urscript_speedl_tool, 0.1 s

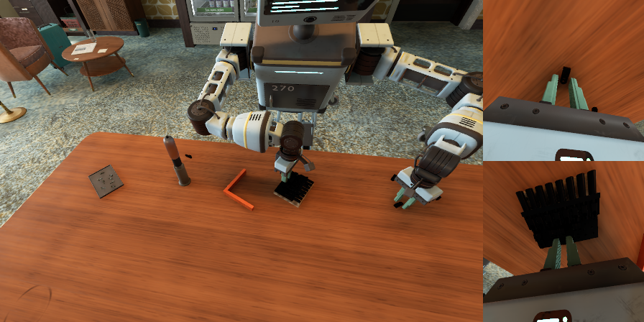R 132 682 523, 0 100 0, -61 0 -79, 12. L 520 704 416, -1 100 -1, -40 0 92, 22. Base. Camera 717, -4 74 67, 100 5 0

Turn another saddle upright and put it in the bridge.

speedl(in_tool([0.000, 0.000, 0.000, 0.00, 0.00, 0.00]), a=5) # right
rq_move(192) # right
speedl(in_tool([0.000, 0.000, 0.000, 0.00, 0.00, 0.00]), a=5) # left
rq_move(212) # left
set_base([0.000, 0.000, 0.00])
